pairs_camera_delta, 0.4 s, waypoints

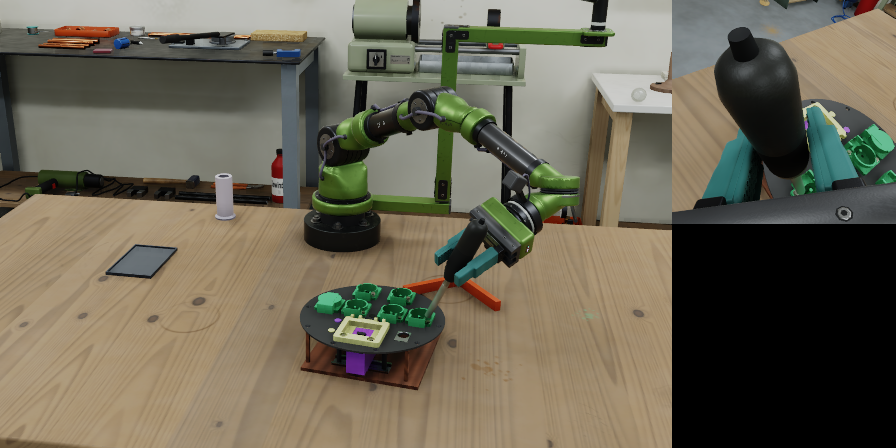R 176 63 1280, -81 53 -25, -58 -65 49, 36. Camera 1466, 1 -93 -36

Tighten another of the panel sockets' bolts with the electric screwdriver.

position x=-31 y=-41 z=+60 rotation rx=-9.7 ry=+14.6 rz=+2.3 grip=-36
